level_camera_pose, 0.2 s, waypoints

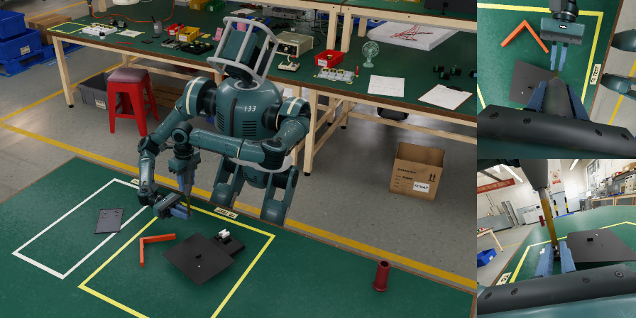R -198 1101 1369, 82 0 -57, -57 0 -82, 14. L -191 961 1364, 0 100 1, 63 0 77, 37. Base. Camera 1202, 0 53 85, 100 1 0
R450775592582500443443500418014 L452740591500600501563500577037 B500500500

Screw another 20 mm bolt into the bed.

R450776593582500443443500418014 L452740591500600501563500577000
